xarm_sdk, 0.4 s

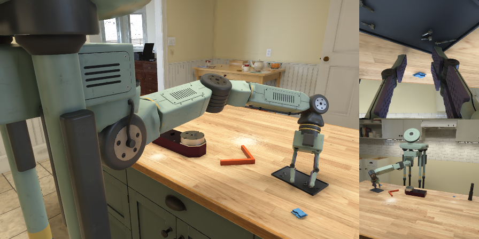R 745 -225 797, -55 -16 -82, 28 -96 0, 40. Base. Camera -3 -406 1222, 69 65 -32, 68 -73 -1
arm.set_servo_cartesian([745.0, -225.1, 796.7, -179.9, 34.9, 16.1])
arm.set_gripper_position(285)
base.move(0.0, 0.0, 0.0)

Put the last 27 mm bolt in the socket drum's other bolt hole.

arm.set_servo_cartesian([747.8, -225.0, 795.2, -179.9, 34.9, 16.1])
base.move(0.0, 0.1, 0.0)
